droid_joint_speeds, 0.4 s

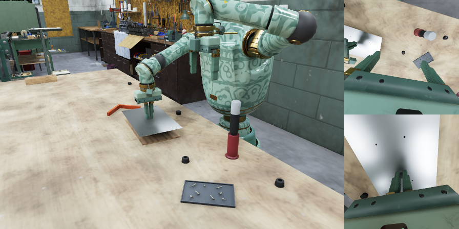R joints 79 -4 -69 64 101 -122 18, 547 43 820, -1 0 -100, 100 -9 -1, 7. L joints 134 63 -101 107 154 -127 90, 462 328 1058, 0 0 -100, 0 100 0, 110. Torso joints 239. Base. Camera 959 1029 1251, -44 -82 -37, -88 48 -2

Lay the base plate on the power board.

[-0.03, 0.01, -0.01, 0.02, -0.02, 0.01, -0.02, 1.00, 0.00, 0.00, 0.00, 0.00, 0.00, 0.00, 0.00, 0.00, 0.000, 0.000, 0.000, 0.000]
